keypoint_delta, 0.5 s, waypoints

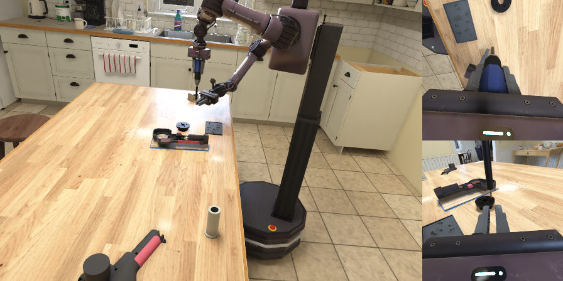R -13 630 1570, -58 13 -80, -81 0 59, 10. L -30 438 1545, 0 100 0, -96 0 29, 32. Base. Camera 725, 4 48 87, 100 -9 0

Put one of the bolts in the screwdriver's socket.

R501499500503501497496501502 L501498499531501492469501510 B520444500
